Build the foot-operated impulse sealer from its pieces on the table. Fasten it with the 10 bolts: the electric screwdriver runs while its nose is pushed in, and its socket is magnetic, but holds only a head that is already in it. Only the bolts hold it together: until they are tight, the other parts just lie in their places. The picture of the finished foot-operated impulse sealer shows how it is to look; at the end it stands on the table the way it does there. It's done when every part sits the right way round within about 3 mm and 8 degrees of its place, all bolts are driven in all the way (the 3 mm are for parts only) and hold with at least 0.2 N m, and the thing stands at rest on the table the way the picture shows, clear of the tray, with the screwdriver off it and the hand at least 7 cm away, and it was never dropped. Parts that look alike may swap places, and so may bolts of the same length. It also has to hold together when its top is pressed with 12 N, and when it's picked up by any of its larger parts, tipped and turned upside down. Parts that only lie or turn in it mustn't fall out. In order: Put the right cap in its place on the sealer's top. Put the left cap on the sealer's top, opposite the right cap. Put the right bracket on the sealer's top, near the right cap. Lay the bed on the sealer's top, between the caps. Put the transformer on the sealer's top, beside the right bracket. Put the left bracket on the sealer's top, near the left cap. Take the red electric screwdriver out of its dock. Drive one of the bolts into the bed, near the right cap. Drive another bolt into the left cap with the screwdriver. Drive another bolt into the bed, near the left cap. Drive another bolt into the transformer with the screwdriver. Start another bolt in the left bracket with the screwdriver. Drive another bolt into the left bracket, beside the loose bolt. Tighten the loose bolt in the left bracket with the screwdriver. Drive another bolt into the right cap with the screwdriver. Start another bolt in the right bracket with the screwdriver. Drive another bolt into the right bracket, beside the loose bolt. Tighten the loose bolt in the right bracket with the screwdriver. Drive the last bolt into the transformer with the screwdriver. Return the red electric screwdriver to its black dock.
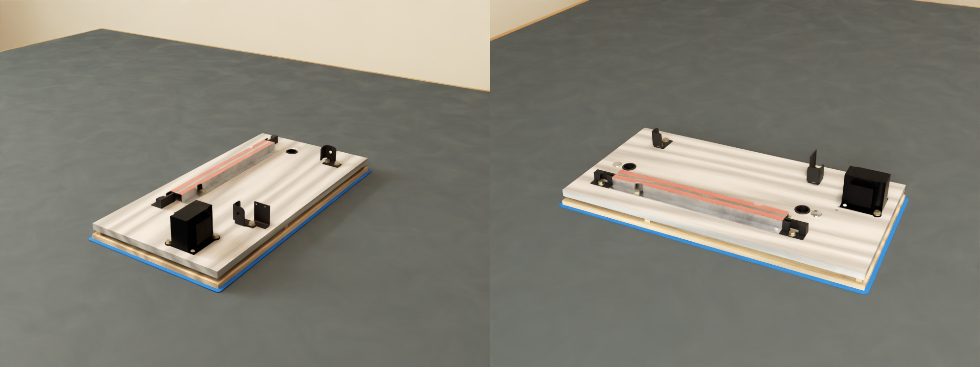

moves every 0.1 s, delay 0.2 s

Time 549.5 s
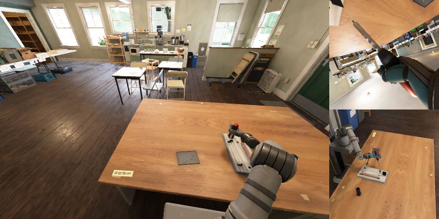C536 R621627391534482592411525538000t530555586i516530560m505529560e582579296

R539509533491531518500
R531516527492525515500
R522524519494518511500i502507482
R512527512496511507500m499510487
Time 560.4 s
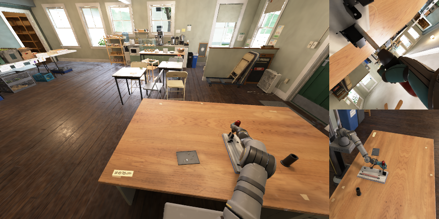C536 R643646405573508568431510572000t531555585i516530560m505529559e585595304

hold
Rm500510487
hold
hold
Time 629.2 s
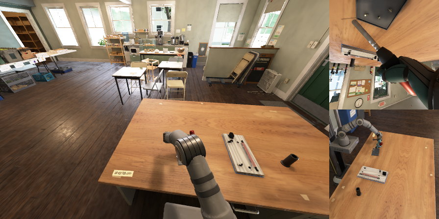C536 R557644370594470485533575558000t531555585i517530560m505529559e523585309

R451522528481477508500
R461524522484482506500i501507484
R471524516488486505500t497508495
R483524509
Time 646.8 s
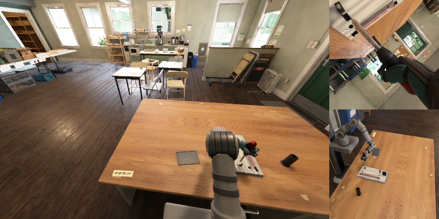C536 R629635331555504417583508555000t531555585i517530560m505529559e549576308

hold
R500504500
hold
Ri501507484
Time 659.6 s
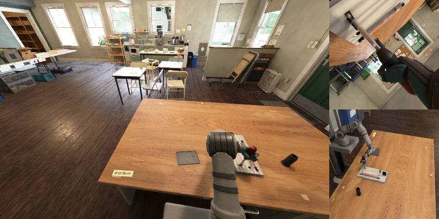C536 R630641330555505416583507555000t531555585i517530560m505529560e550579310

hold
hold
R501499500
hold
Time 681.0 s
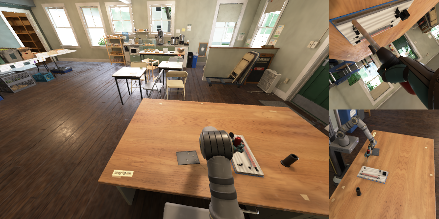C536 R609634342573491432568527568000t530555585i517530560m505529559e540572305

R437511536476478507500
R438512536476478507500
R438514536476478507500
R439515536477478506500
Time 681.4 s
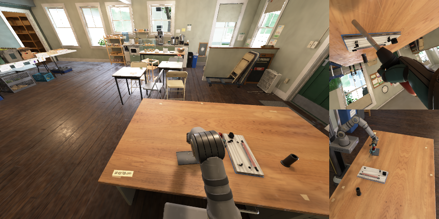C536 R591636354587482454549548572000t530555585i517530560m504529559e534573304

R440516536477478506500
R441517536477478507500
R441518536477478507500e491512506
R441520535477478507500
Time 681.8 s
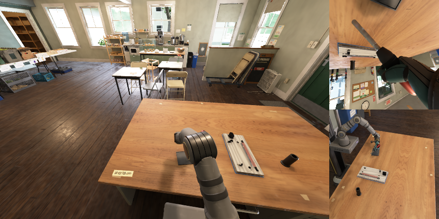C536 R573641366595479479530568567000t530555585i517530560m504529559e529576305

R442522535478478507500
R444523534478478507500
R447523532479479506500
R452523529481481506500
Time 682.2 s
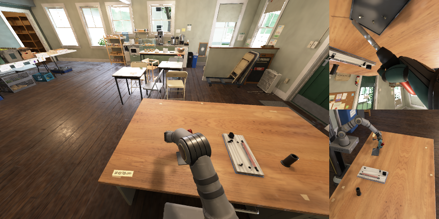C536 R554649378598484508509585552000t530555585i517530560m504529559e526580307

R462524523484485505500
R472525517488488504500
R483524509
R491521504
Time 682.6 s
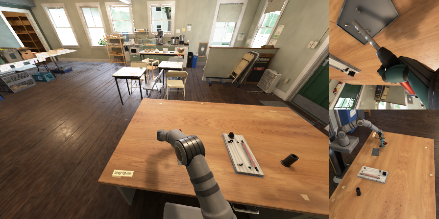C536 R543655385597491524499592539000t530555585i517530560m504529559e524587310

R497515500498498501500m500510487
R500510499
hold
hold
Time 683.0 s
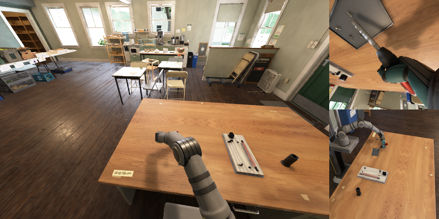C536 R540661386596492528497593536000t530555585i517530560m505529559e523591311

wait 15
Rm501510486
hold
hold
hold
hold
Rm500510487
hold
hold
Rm499510487
hold
hold
hold
hold
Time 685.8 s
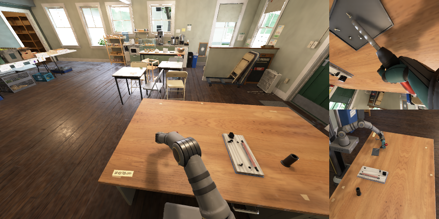C536 R540662386596492528497593535000t530555585i517530560m504529559e523591312

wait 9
Rm500510487
hold
hold
hold
hold
hold
R502500499
R503503498
R503506497
R503508496499500501500
R502507496
R503505496m501510487
R503503496
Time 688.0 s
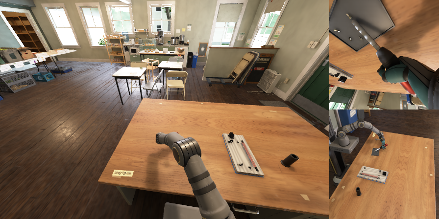C536 R541664385596493528497594535000t530555585i517530560m504529559e523591312

R503501495
R503500495
R503499494
R504499492m500510487
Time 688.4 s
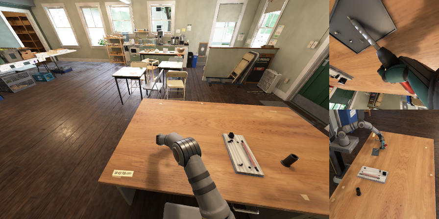C536 R541665384596493528497594534000t530555585i517530560m505529559e523591312

R504499490
R505499489
R504499490
R504499493m499510487
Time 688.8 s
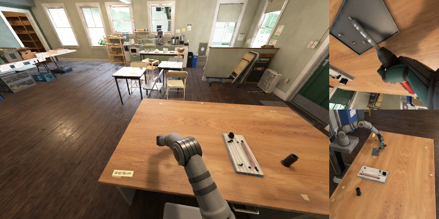C536 R542665382596493528497594534000t530555585i517530560m505529559e523589311

hold
hold
R501499499
hold
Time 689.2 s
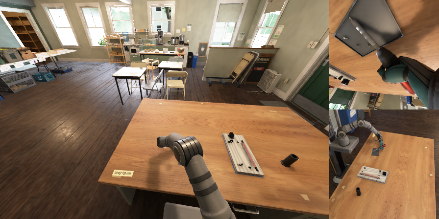C536 R543665380596493528496594534000t530555585i516530560m504529559e523587310

hold
hold
hold
hold
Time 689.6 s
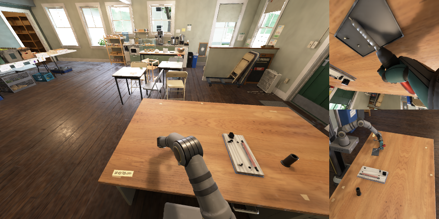C536 R543665380596493528497594534000t530555585i516530560m504529559e523587310

hold
hold
Rm500510487
hold
hold
hold
hold
hold
Rm501510487
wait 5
Rm500510486
hold
R501500499
R502500497m499510487
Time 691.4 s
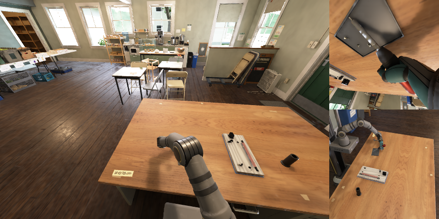C536 R543665380596493528497594534000t530555585i517530560m505529559e523587310

hold
R502500497
hold
R502500498
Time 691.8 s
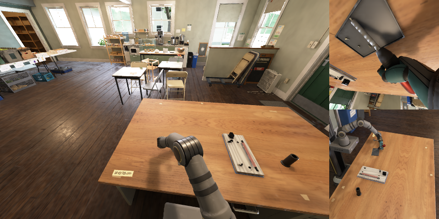C536 R543665379596493528497594534000t530555585i516530560m504529559e523587310

hold
hold
hold
hold
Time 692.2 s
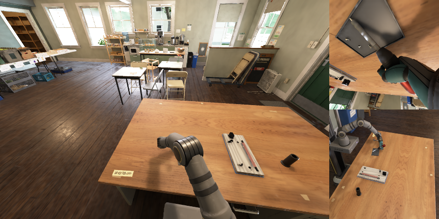C536 R544665379596493528496594534000t530555585i516530560m504529559e523587310

hold
R501500498501499500500m501510487
hold
hold
R501500499
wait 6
Rm500510487
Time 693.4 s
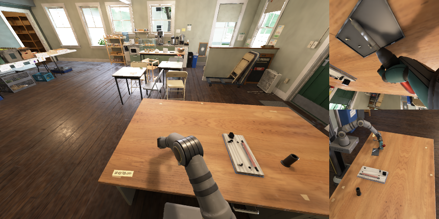C536 R543665379596493528496594535000t530555585i516530560m504529559e523587310

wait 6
Rm499510487
hold
hold
hold
hold
Ri502507483
Rm500510487
hold
Rm501510487
hold
hold
hold
hold
Ri501507483
hold
hold
R501499499
R500494500
R501486502500500501500
R506476506499501504500
R515467510498502508500
R530462516497503515500
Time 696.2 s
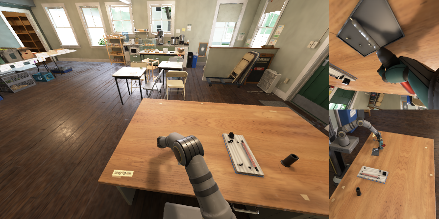C536 R544662379596494528496594535000t530555585i517530560m505529559e524585309

R544461521496504522500m499510486
R554462525497504528500
R560463528500504531500
R563465529505503531500
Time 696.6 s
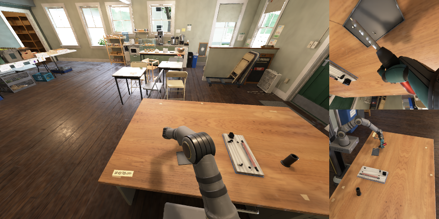C536 R554652385596512524481593531000t530555585i517530560m504529559e534576307

R564466530509503529500
R566469530513502526500
R566472529516502523500
R568475527519501520500
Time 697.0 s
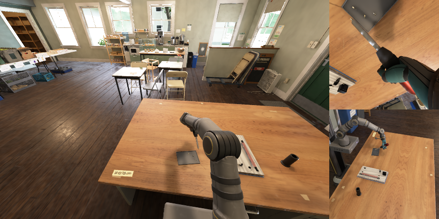C536 R571643393589539523455581538000t530555585i517530560m504529559e549571304

R569478525521501517500m500510487
R570481522522502513500
R571484518523502510500
R571487514523503507500
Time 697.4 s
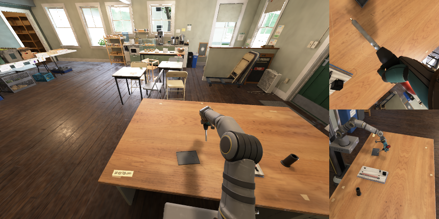C536 R594636402581550531442560555000t530555585i517530560m504529559e562572302

R572489510523503505500m501510487
R573490505523504503500
R574492501523504500500
R574493496523505498500
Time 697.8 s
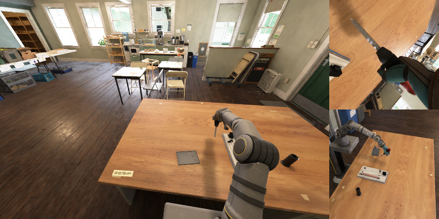C536 R612633406580547539441545567000t530555585i517530560m505529559e572575299

R573494492523505496500
R571495487523505495500
R570497483522506494500
R569499478521507492500
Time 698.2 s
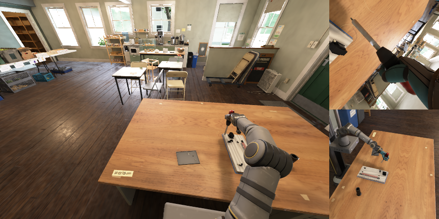C536 R634631405583535544446529579000t530555585i517530560m505529559e580578297

R568501475520507491500
R563504472518507490500m499510487
R558506470516507490500
R546513474513507492500
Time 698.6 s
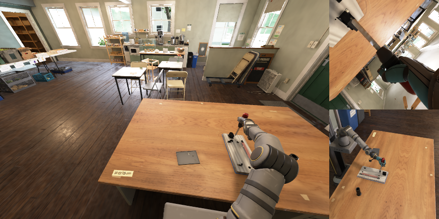C536 R655630398588518544454515587000t530555585i517530560m505529559e586583296

R534518480509505494500
R521522487506503496500
R511521493503502498500
R504516497
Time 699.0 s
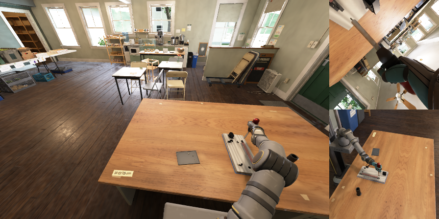C536 R667634391591507540460508591000t530555585i517530560m504529559e590590296

R500511499
R499506500
Rm500511487
hold
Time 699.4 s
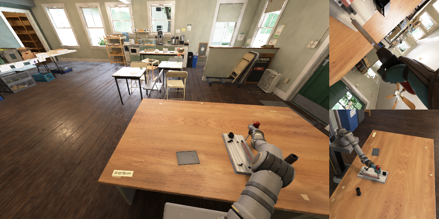C536 R668639390592505539461507592000t530555585i517530560m504529559e591593297

hold
hold
hold
Rm501511487
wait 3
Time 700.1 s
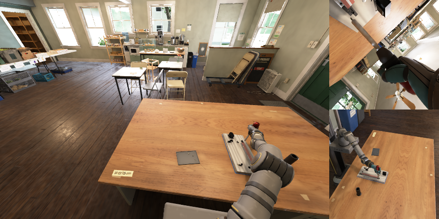C536 R668639390592505539461507592000t530555585i517530560m505529559e591593297

hold
hold
Rm500511487
hold
hold
Rm499510487
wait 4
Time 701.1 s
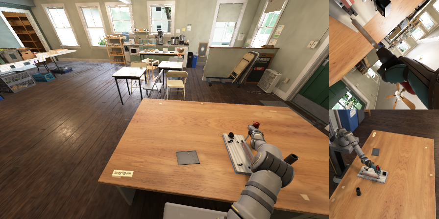C536 R668639390592505539461507592000t530555585i517530560m504529559e591593297

hold
hold
hold
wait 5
Rm500511487
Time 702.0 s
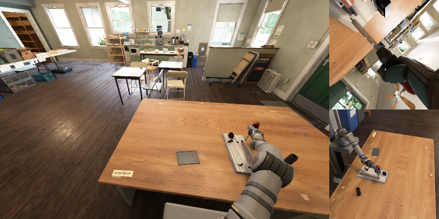C536 R668639390592505539461507592000t530555585i517530560m504529559e591593297

hold
hold
Rt497509495
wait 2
R499500500i501507483m501511487
R498502499
R497504499t498509494
R496505499
R497504499
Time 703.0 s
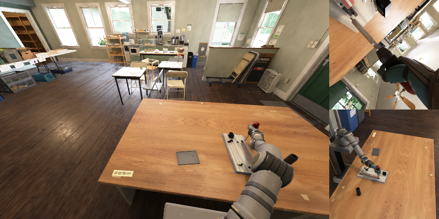C536 R668640390592505539461507592000t530555586i516530560m505529559e591593297

R498504500
R499503500m500510487
R499502500t498508494
hold
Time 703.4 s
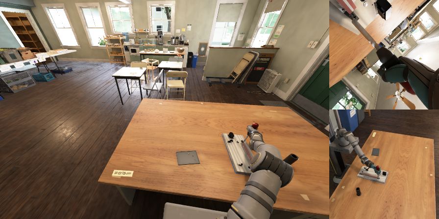C536 R667641390592505539461507592000t530555586i516530560m505529559e591594297

R499501499m499511487
hold
hold
R500500500
